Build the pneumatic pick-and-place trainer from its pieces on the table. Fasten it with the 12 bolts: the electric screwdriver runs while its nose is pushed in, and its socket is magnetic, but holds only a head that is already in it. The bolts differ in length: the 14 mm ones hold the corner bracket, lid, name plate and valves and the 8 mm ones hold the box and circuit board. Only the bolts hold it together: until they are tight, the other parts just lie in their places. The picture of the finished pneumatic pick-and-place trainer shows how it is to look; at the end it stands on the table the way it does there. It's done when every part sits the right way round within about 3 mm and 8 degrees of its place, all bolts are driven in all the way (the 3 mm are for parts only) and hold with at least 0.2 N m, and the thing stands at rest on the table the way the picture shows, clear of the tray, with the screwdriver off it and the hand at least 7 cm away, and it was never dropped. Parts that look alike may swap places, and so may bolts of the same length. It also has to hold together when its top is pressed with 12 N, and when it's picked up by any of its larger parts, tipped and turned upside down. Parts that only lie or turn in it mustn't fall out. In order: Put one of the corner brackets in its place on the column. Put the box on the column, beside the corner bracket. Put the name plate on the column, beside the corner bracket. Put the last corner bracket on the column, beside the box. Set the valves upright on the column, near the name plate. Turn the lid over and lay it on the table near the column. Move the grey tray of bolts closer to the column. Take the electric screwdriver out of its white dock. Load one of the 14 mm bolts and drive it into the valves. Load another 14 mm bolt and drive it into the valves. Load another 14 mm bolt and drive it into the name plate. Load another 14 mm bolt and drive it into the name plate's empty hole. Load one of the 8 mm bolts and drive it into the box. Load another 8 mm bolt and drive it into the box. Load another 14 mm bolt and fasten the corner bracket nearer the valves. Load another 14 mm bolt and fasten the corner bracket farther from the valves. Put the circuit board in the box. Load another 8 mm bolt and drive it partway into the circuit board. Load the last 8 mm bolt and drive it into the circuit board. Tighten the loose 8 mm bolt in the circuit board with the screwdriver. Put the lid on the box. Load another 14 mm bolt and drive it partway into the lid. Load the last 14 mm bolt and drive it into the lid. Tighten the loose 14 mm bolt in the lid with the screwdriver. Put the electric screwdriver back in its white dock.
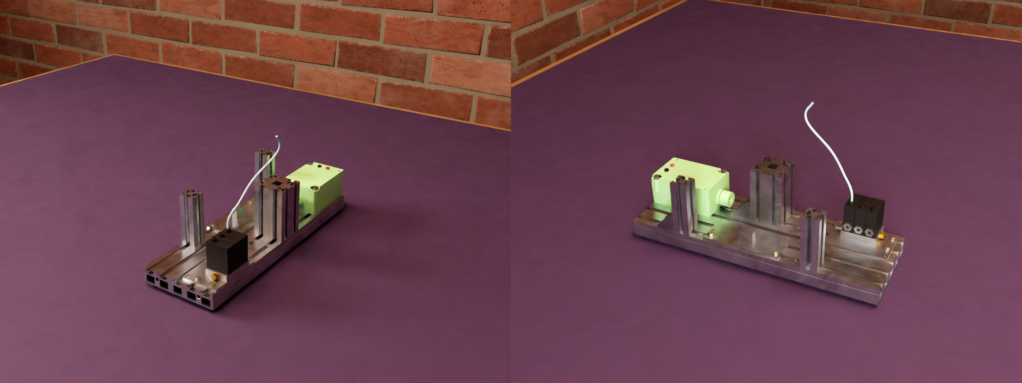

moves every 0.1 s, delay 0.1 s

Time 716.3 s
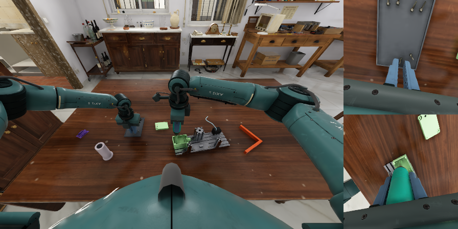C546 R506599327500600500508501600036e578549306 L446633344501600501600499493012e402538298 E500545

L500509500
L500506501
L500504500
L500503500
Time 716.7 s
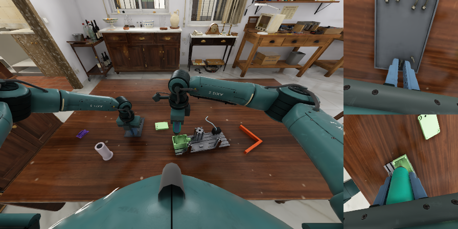C546 R506599327500600500508501600036e578549306 L446636344501600501600500493012e403540298 E500545

hold
hold
L500501501500500500495
hold
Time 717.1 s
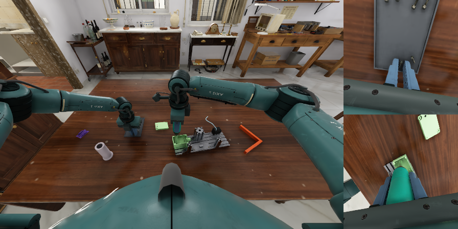C546 R506599327500600500508501600036e578549306 L446637344501600501600500493012e403540298 E500545

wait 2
L500500500
L500499500
L500497501
L500495502
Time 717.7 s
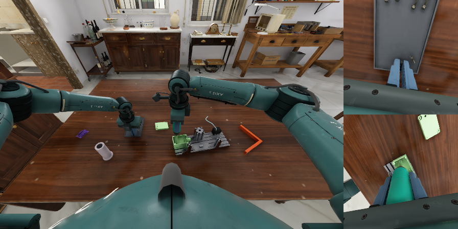C546 R506599327500600500508500600036e578549306 L446636344500600501600500493007e403540298 E500545

L500495503
L500498504499501500500
L500502504
L500505503
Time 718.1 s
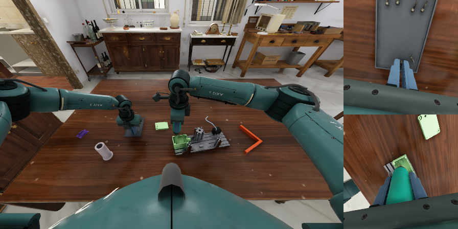C546 R506599327500600500508500600036e578549306 L446635345500600501600500492007e404540299 E500545

L500505501
L500504500
L500503500500500500504
hold
